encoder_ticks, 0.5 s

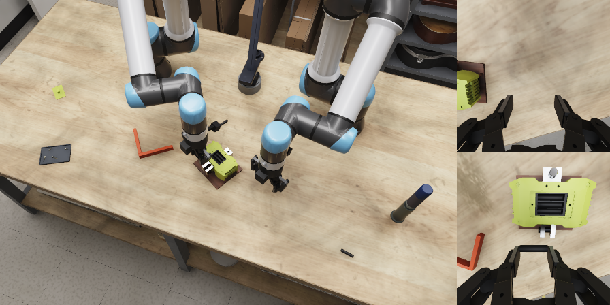R joints 30 14 107 120 92 59, 455 -42 127, -1 -4 -100, 48 87 -4, 42. L joints 9 2 121 123 89 -13, 477 213 132, 0 -1 -100, 38 92 -1, 62. Camera 1012 281 1221, -47 -18 -86, -34 94 -1
2392,2211,3267,3409,3090,2721,42,2155,2075,3425,3453,3066,1899,62

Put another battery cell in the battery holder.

2483,2240,3257,3420,3085,2818,35,1985,2085,3435,3473,3073,1776,62
